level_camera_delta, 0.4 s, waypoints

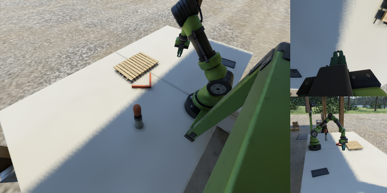R 267 456 743, 7 99 12, -93 2 36, 6. Camera 1297, 0 80 59, 100 0 0

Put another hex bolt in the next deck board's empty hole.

R350502500462486513494
